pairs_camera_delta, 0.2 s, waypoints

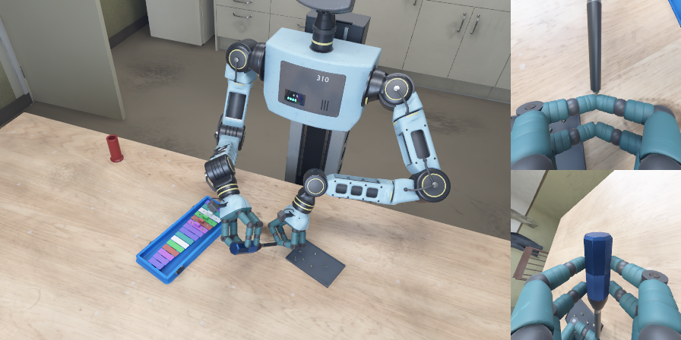R -23 195 1050, 34 90 -28, -74 44 51, 21, tips 19 -17 129, 19 20 131, -19 21 131, -19 -17 129. L 73 224 1185, -42 86 30, -64 -51 57, 0, tips 18 5 108, 19 -4 108, -19 -6 108, -19 5 108. Base. Camera 987, 3 -74 -67

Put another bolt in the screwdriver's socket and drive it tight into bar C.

R: position x=+0 y=-1 z=+0 rotation rx=-0.5 ry=-0.3 rz=-0.1 grip=-14 thumb thumb_x=+0 thumb_y=+22 thumb_z=-10 index index_x=+0 index_y=-39 index_z=-24 middle middle_x=+0 middle_y=-38 middle_z=-23 ring ring_x=+0 ring_y=+34 ring_z=-21 | L: position x=-1 y=-1 z=-1 grip=+1 thumb thumb_x=+0 thumb_y=-4 thumb_z=-3 index index_x=+0 index_y=+6 index_z=-5 middle middle_x=+0 middle_y=+8 middle_z=-6 ring ring_x=+0 ring_y=-8 ring_z=-6 | base forward=+0 left=+1 turn_left=+0.0
